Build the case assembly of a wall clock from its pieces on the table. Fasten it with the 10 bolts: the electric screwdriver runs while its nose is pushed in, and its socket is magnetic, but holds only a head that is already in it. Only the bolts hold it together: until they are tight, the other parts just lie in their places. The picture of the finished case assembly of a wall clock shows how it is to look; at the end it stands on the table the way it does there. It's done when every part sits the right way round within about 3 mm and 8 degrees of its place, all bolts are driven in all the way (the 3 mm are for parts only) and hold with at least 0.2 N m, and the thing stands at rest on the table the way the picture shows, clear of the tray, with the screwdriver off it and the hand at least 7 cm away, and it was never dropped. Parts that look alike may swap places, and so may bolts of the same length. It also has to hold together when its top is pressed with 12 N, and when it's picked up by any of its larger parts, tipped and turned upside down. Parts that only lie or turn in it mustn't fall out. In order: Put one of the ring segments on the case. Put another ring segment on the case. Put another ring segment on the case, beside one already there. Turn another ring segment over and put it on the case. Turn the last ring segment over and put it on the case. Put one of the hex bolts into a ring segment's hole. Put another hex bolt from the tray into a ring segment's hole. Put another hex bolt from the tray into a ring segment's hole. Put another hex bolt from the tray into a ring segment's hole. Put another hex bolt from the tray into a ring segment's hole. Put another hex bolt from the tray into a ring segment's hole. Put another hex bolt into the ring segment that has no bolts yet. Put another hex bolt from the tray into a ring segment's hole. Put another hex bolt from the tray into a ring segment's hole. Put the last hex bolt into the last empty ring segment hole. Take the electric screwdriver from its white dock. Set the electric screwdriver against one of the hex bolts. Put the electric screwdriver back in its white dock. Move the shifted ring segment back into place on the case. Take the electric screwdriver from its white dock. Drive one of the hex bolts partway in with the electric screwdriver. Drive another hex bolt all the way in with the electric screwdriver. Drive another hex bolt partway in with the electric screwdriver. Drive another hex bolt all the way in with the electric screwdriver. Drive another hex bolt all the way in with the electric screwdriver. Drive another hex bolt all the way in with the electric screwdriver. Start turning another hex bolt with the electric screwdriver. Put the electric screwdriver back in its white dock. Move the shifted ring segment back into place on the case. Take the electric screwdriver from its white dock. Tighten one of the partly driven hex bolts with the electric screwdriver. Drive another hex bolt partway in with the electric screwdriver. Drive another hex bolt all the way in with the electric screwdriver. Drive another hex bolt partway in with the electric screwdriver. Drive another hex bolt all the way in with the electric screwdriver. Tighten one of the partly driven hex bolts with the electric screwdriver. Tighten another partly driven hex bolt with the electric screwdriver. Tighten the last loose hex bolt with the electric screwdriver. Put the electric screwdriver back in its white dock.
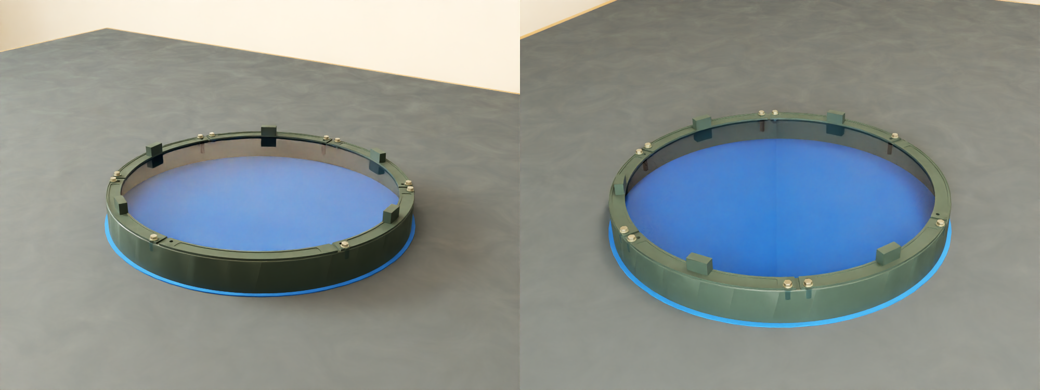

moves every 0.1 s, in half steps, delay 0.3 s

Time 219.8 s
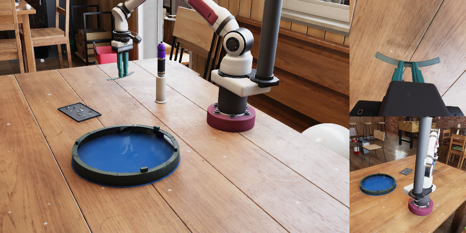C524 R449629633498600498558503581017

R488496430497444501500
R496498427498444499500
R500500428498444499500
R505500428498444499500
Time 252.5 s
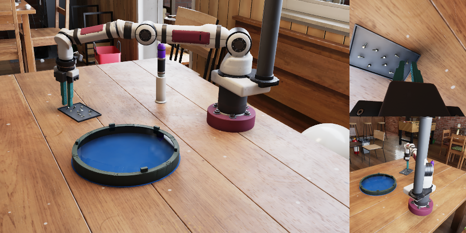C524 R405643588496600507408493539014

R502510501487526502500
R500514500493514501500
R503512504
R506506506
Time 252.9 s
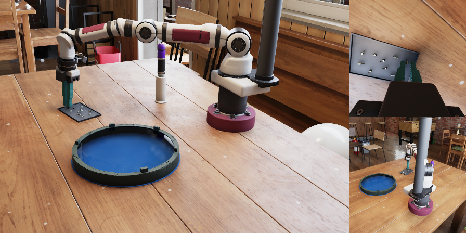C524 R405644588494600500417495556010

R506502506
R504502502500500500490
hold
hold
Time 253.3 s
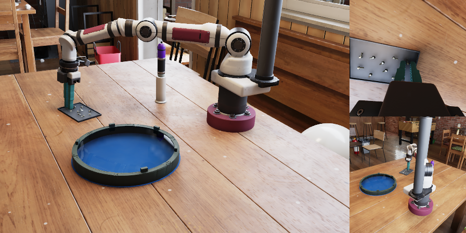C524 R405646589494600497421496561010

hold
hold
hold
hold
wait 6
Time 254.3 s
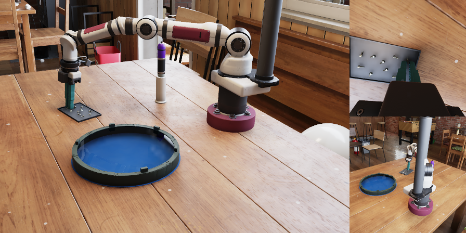C524 R406646589494600497421497561006

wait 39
R499498502
R500490500501502498500
R504472497499504497500
R512456491497506494500
R530450478493510487500
R548452462493514480500
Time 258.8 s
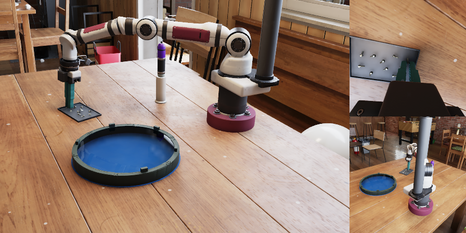C524 R406644589494600498422497562006

R569462448491518475500
R583476438491522470500
R587486431493526467500
R588490429494526465500
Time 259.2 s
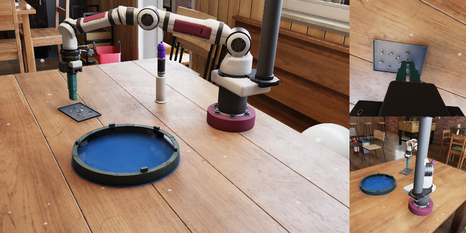C524 R413634583503600494427507568006

R587492431495526463500
R586490433496526461500
R585488435500526459500
R585488435500526457500
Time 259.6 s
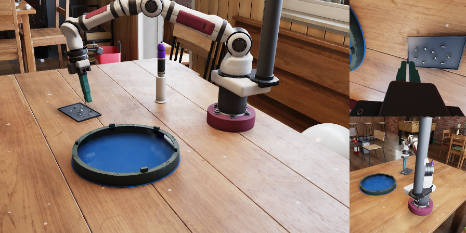C524 R431631568523596487445524580006

R583488435504526459500
R581488435507526458500
R582488437509524457500
R581488439512522457500
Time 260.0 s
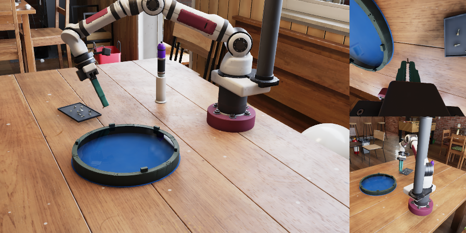C524 R449628554545587480470536588006

R579486438514520457500
R577486437516518458500
R577486437519516460500
R579486438521512461500
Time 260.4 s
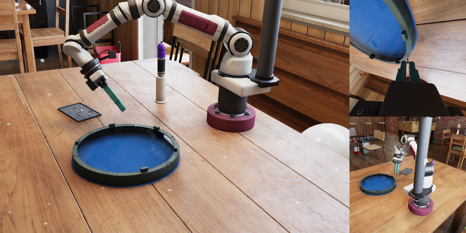C524 R466626541565572478496533594006

R579486438523508462500
R579490438524504463500
R578498440524502468500
R572510446522500471500
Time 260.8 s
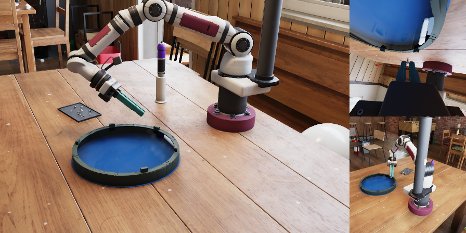C524 R482622527581555480513517598006

R557526458520502476500
R539538471517504482500
R520536484510504490500
R507528492505504496500
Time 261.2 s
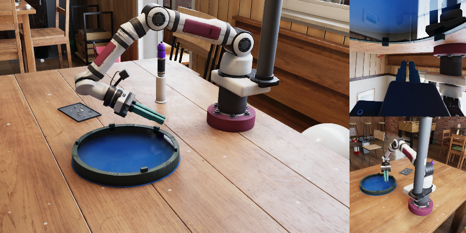C524 R497623515591539488515497599006

R499518497503502499500
R498510499
R500504500500500500500
hold
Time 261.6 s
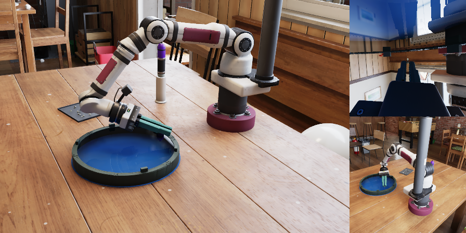C524 R501630512594532488517489598006

hold
hold
hold
hold
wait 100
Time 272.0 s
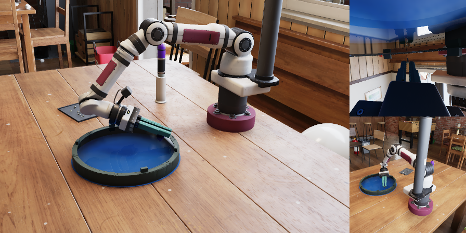C524 R501631512594533488517489598006

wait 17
R501500503
R503500511
R506500519
R509502525
R509506525
R507508520
R503508515
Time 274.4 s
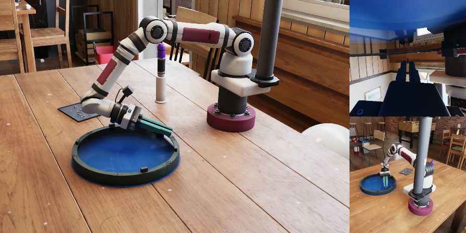C524 R502631515594533488517489598006

R501506510
R502506505
R502506501
R502506501
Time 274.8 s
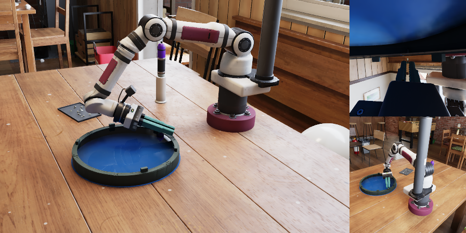C524 R503632519594532488517489598006

R500504500
hold
R501500498
hold
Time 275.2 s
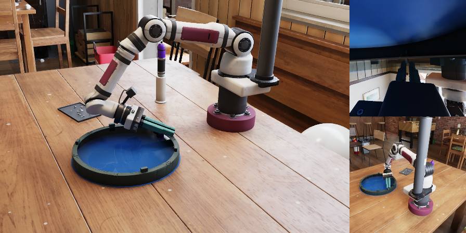C524 R504633519594532488516489598006

R499500502
R498502504
hold
R498500499
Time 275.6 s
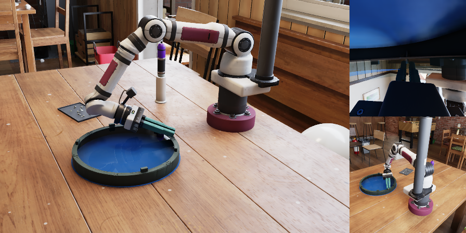C524 R504634519594533488516489598006

hold
hold
hold
R500502500
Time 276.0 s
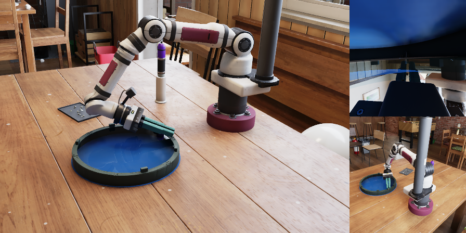C524 R503634519594533488516489598006

hold
R500502500
hold
hold
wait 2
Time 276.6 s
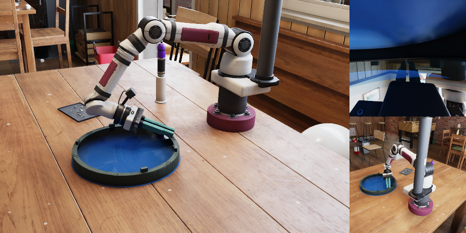C524 R503634519594533488516489598006

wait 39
R501502498
R501502498500500500514
R500502500500500500505
hold
hold
hold
hold
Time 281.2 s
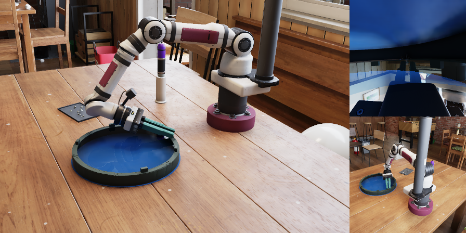C524 R503635519594533488516489598016

R500498500
R500494500
R500488500
R496472503502500505500
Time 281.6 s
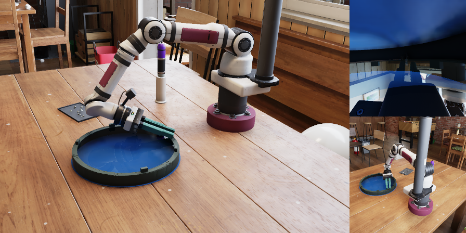C524 R503635519594533488516489598011

R489458508503500511500
R470460522507500517500
R450470539509502521500
R431486552511506526500
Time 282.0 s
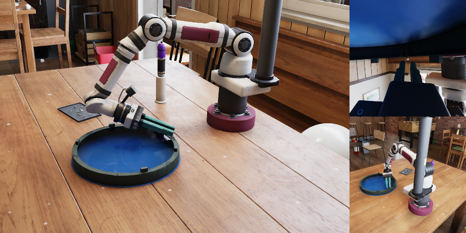C524 R503631519593534488517489598011

R421498557514510533503
R417506562517510536500
R417512562516510538500
R417514562517508541500
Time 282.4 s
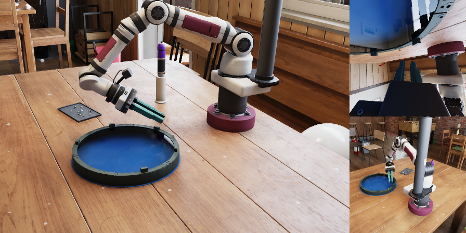C524 R493625527586549488521486597011

R415514561518510542500
R413514560517512544500
R414512558516512545500
R414510558516512545500
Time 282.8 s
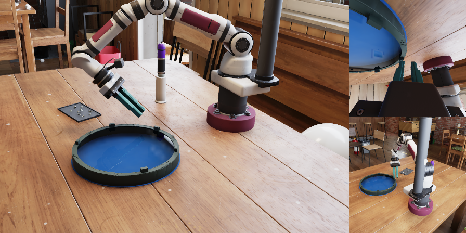C524 R475627540569572489533482593014

R414506558515514544500
R414506558513516543500
R412506557513518543500
R410510561512518541500
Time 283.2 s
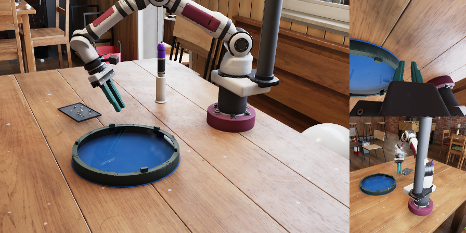C524 R457630553542590494547484587014

R413516560509516539500
R430530551507512533500
R451542537506510526500
R473542520504506518500
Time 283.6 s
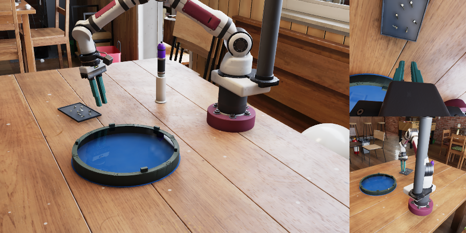C524 R438632565513599498561493579014

R489534508501504510500
R497522501502502505500
R500512500501500503500
hold
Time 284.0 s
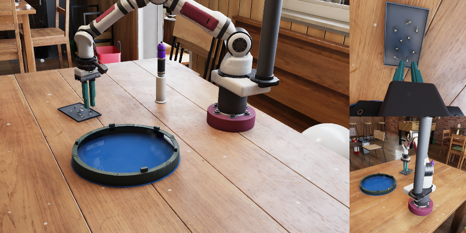C524 R427639574495600502568502574014

hold
hold
hold
hold
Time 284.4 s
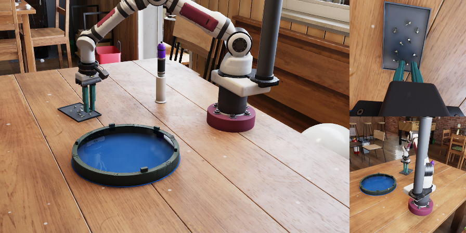C524 R427642574493600502568503573014

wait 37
R501500498
R502502496
R505506496
R509512491
R509516491
R505516496
R503512499
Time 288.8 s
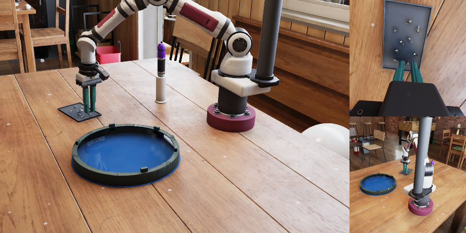C524 R428643573493600502568503573014

R500506500
hold
R500502500500500500486
hold
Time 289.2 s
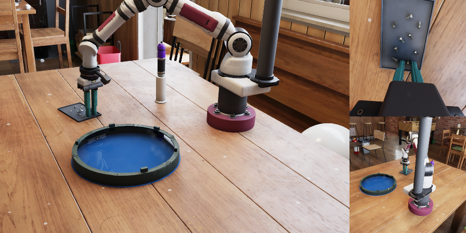C524 R429646572493600502568503573014

hold
hold
hold
hold
hold
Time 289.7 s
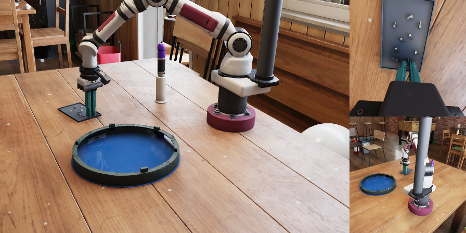C524 R428646572493600502568503573006

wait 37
R500500500
R500498500
R502490496
R501478489496502498500
R499470472491506495500
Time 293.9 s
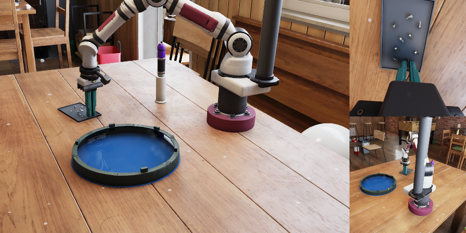C524 R429646572493600502568503573006

R499472447484512491500
R500478429476518489500
R501484419468522487500
R499486413465526485500
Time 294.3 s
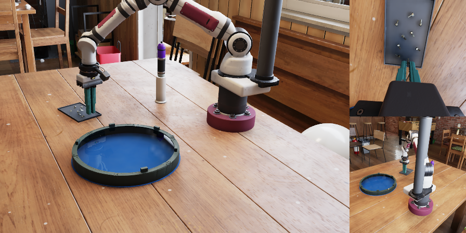C524 R429642569494600500569504572006

R498486410461528484500
R498488410460530485500
R498488415457530486500
R495488416457532486500
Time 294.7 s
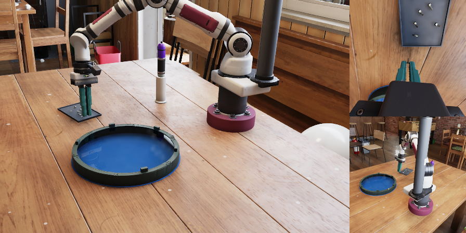C524 R429638552502598480581510558006

R495486416457530486500
R494484415457530488500
R494484415454528489500
R494484415456526490500
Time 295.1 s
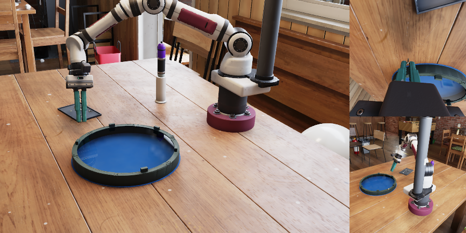C524 R428635534505588453592514535006

R493482417456524490500
R494484415456522490500
R495484413457518491500
R494490415461514493500
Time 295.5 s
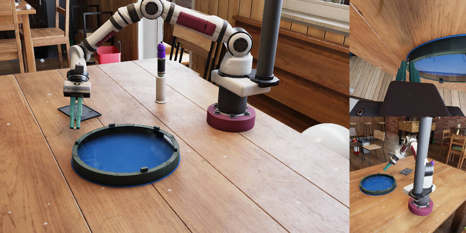C524 R427631515500569427598513512006

R493498424467512494500
R495506443475510496500
R497514469485506499500
R498518487494504499500
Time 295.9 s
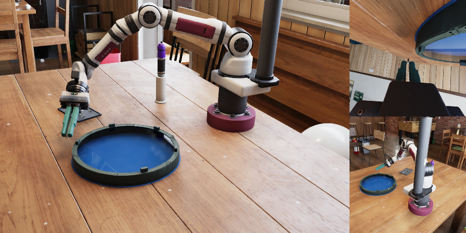C524 R425628496494545411600507496006

R499514497
R500508500
hold
hold
